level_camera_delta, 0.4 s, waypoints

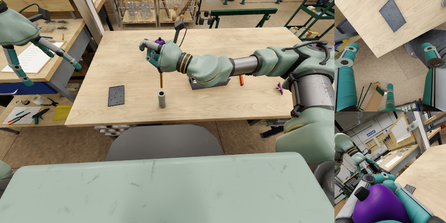R -91 227 380, -89 -4 46, 18 89 43, 13, tips 0 4 136, -13 -8 58, 20 -14 87. L -391 257 320, 0 100 0, 100 0 5, 142, tips 0 82 147, 71 -41 147, -71 -41 147. Base. Camera 561, 0 87 49, 100 0 0

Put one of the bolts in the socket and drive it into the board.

R500489500500500499488t500503499i529515461m460516434 L500500500 B500500500
